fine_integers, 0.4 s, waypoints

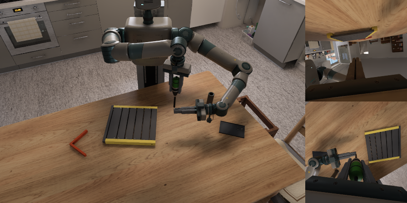R 547 167 315, 0 0 -100, -34 -94 0, 37. L 549 178 152, 0 -100 -8, 100 0 0, 2. Base. Camera 1431 93 1114, -70 -4 -71, -4 100 -2
54729,16715,31500,-30924,5455,60,3659,54909,17786,15218,12710,12729,-11696,171,0,0,0

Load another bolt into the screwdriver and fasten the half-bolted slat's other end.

54698,16692,31432,-30932,5563,85,2668,54899,17792,15210,12708,12724,-11699,0,3,-3,-3
